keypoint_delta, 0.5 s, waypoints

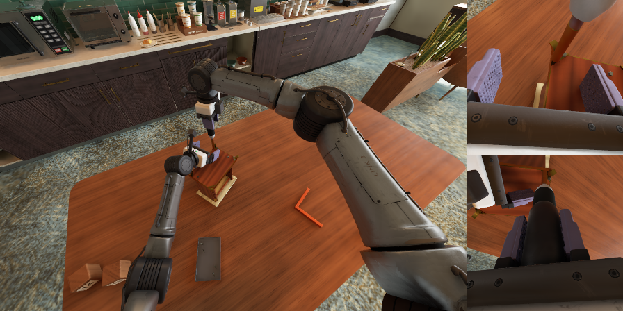R -85 406 453, -1 100 0, 28 0 96, 34. L -119 551 433, 44 46 78, 87 0 -49, 94. Base. Head -27 54. Camera 763, 0 81 59, 100 0 0

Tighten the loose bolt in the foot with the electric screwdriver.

R501500500507500533488500467 L500501500500500500500500500 B500500500 E500500
